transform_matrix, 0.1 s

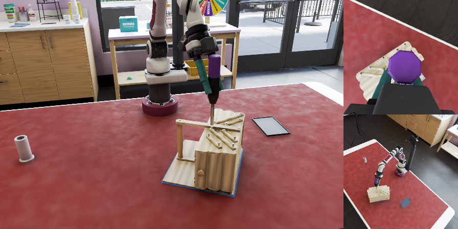R 498 90 283, 46 18 -87, 36 -93 0, 31. Camera 1202 -152 570, -88 15 -45, 18 98 -2
matrix: 0.810 0.361 0.462 0.498 0.315 -0.933 0.177 0.090 0.495 0.002 -0.869 0.283; gripper: 0.031

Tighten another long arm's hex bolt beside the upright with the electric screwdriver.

matrix: 0.811 0.357 0.463 0.499 0.311 -0.934 0.175 0.090 0.495 0.002 -0.869 0.282; gripper: 0.000
